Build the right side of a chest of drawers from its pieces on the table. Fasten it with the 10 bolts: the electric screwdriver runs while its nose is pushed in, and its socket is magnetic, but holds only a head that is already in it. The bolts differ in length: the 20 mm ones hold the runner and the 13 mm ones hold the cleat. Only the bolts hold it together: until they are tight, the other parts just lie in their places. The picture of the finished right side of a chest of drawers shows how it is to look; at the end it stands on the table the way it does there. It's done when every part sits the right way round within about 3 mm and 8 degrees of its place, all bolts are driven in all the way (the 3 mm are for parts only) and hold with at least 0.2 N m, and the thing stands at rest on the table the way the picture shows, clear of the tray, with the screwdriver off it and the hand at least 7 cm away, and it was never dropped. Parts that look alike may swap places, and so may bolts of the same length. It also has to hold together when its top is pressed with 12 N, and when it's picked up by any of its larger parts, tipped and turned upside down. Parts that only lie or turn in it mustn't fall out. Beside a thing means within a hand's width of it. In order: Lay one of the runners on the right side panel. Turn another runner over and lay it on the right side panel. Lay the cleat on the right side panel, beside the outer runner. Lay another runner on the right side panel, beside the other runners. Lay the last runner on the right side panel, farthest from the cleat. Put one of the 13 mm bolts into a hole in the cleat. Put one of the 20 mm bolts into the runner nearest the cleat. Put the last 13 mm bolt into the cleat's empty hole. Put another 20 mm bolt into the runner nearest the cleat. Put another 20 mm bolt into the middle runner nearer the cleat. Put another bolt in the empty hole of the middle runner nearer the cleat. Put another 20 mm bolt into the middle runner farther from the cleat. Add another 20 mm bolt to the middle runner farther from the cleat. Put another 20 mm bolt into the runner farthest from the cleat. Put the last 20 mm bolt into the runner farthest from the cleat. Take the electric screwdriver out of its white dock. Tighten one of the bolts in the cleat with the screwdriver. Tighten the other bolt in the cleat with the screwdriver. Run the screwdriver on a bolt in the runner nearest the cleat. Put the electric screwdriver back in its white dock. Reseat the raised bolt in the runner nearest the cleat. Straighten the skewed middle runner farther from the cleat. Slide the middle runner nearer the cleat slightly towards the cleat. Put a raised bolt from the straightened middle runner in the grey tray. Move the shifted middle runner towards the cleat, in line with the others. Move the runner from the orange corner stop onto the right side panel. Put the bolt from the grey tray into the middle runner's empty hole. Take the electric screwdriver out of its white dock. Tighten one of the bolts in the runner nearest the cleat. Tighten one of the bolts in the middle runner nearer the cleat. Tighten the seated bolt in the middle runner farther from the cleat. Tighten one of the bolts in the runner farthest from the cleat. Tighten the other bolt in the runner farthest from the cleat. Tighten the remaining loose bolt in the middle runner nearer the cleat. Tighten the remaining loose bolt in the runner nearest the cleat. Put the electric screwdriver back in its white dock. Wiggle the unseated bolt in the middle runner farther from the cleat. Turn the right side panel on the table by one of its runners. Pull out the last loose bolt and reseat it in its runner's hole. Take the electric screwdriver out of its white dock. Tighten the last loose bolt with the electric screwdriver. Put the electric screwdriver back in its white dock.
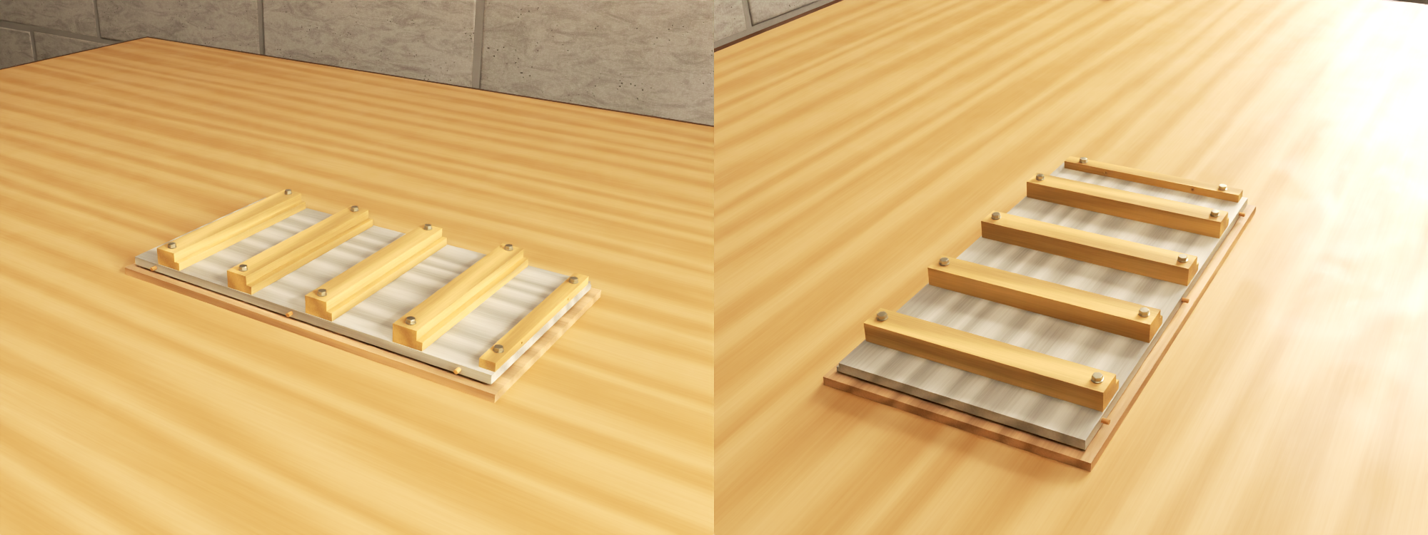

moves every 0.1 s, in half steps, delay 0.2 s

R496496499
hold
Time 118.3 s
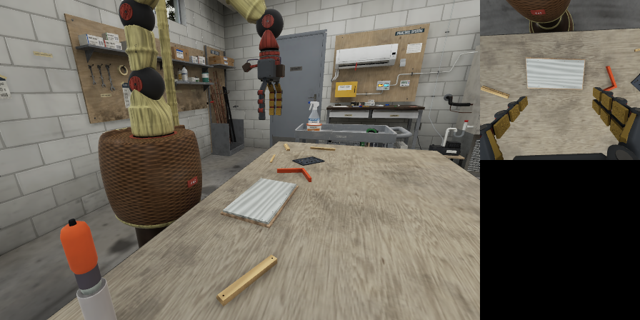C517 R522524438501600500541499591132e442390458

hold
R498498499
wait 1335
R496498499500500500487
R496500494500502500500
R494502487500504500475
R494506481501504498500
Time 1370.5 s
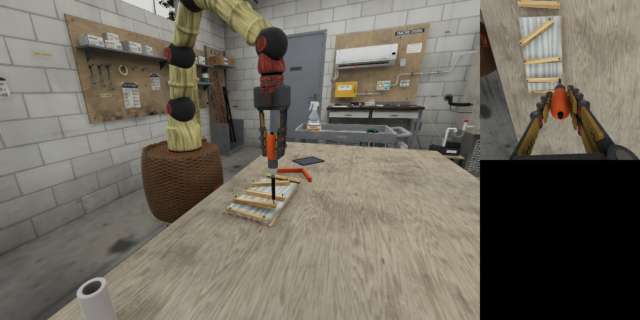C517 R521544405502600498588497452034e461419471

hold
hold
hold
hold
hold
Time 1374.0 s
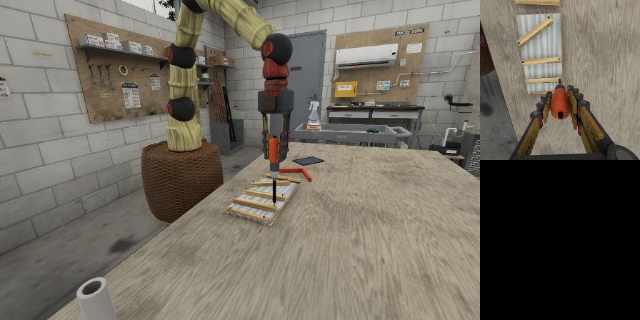C517 R523547406499600496588499452034e463420471

hold
hold
hold
hold
hold
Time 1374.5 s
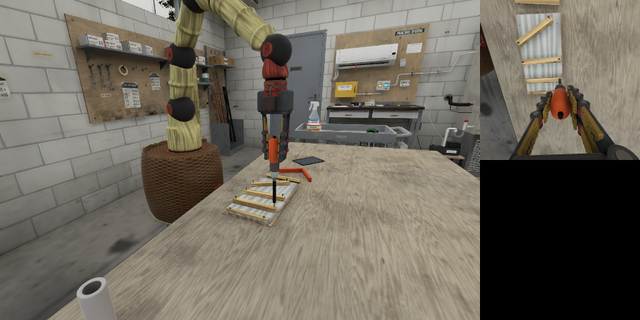C517 R523547406500600496588498452034e463419471

hold
hold
hold
hold
hold
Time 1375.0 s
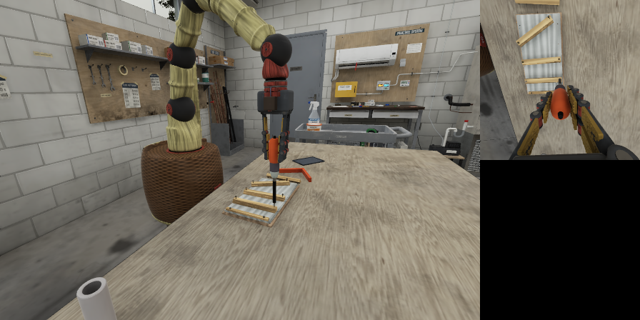C517 R523547406500600496588498452034e463419471

hold
hold
hold
hold
hold
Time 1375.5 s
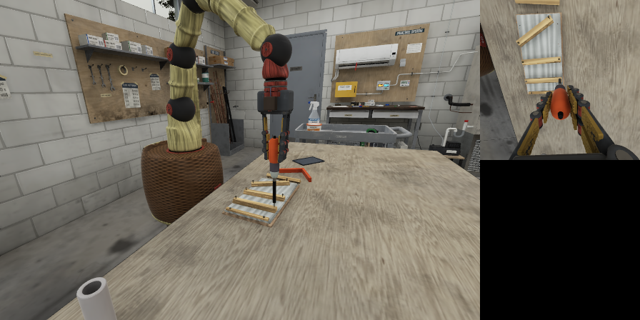C517 R523547406500600496588498452034e463420471

hold
hold
hold
hold
hold
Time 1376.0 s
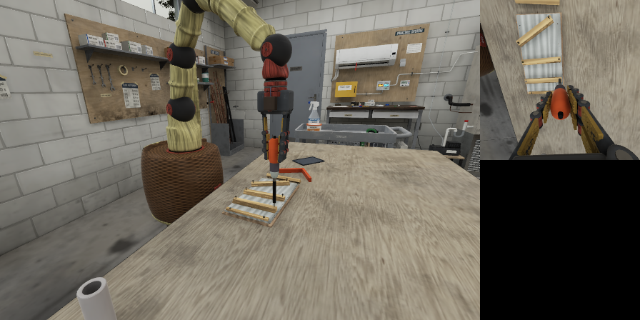C517 R523547406500600496588498452034e463420471

hold
hold
hold
hold
hold
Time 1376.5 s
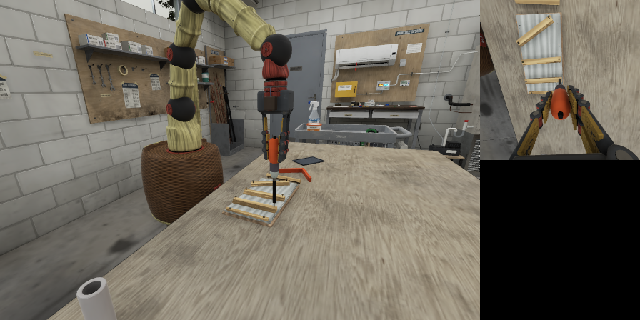C517 R523547406500600496588498452034e463420471

hold
hold
hold
hold
hold
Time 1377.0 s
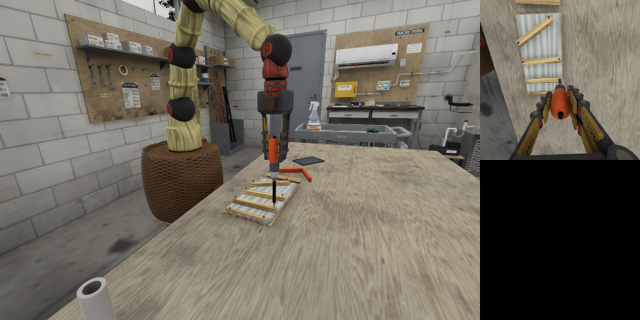C517 R523547406499600496588499452034e463420471

hold
hold
hold
hold
hold
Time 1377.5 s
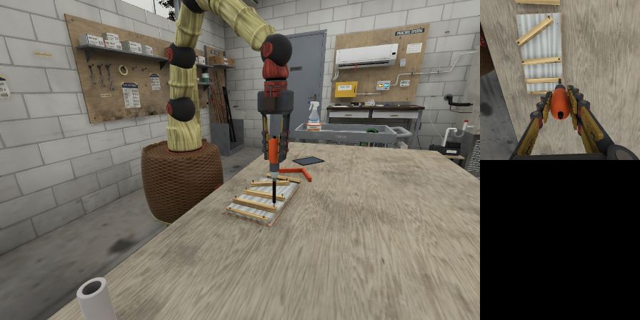C517 R523547406499600496588499452034e463420471

hold
hold
hold
hold
hold
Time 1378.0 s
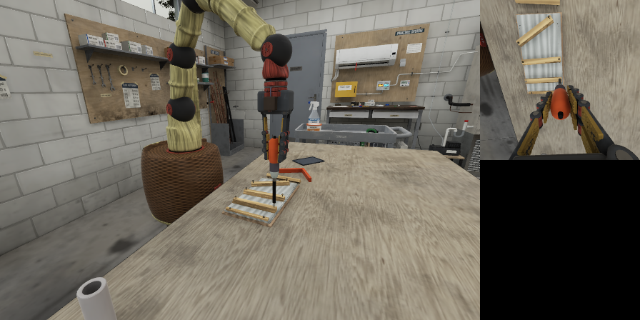C517 R523547406499600496588499452034e463420471

hold
hold
hold
hold
hold
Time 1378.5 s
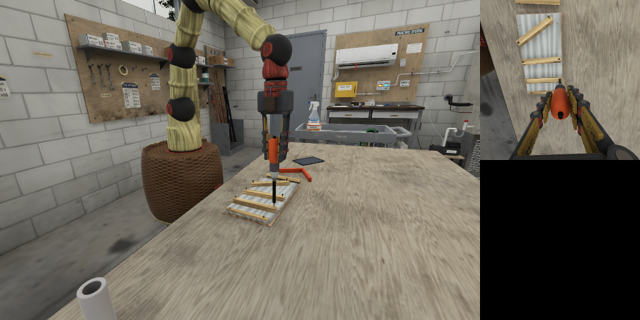C517 R523547406499600496588499452034e463420471

hold
hold
hold
hold
hold
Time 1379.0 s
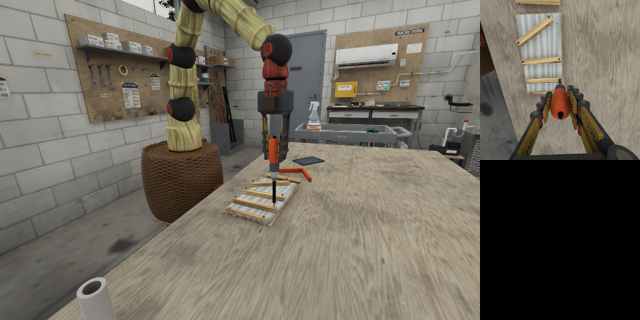C517 R523547406499600496588499452034e463420471

hold
hold
hold
hold
hold
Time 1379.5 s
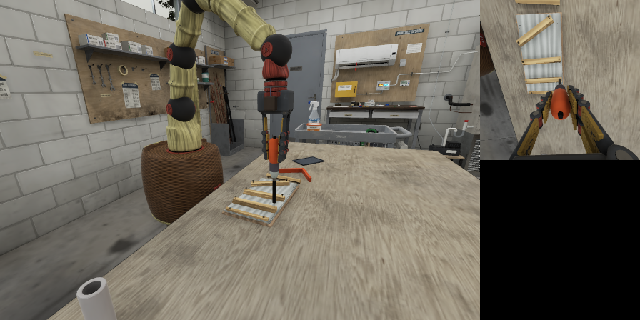C517 R523547406499600496588499452034e463420471

hold
hold
hold
hold
hold
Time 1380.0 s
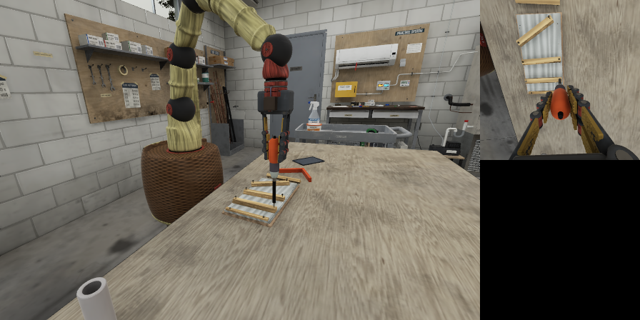C517 R523547406499600496588499452034e463420471

hold
hold
hold
hold
hold
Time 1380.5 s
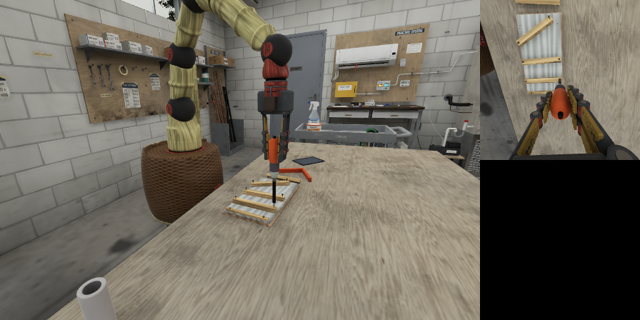C517 R523547406499600496588499452034e463420471

hold
hold
hold
hold
hold
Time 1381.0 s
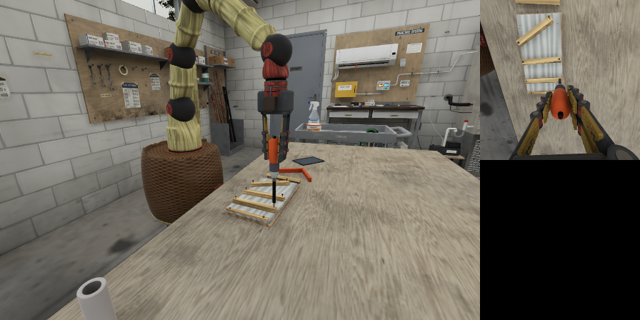C517 R523547406499600496588499452034e463420471

hold
hold
hold
hold
hold
